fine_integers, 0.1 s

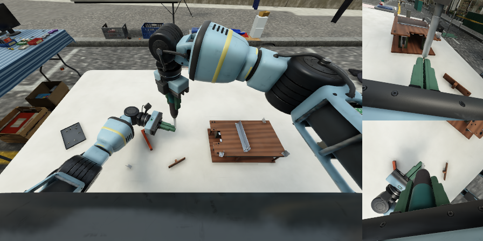R 507 28 269, 2 -3 -100, -71 -71 1, 32. L 509 37 100, -25 -96 -15, -97 26 0, 2. Base. Camera 156 0 610, 62 0 -78, 0 -100 0
50653,2774,26944,28830,-11890,538,3239,50927,3750,10008,11119,-14440,9532,179,0,0,0

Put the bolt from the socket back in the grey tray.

50649,2765,27244,28901,-11926,539,39,50903,3713,10074,11105,-14425,9541,0,-1,14,0
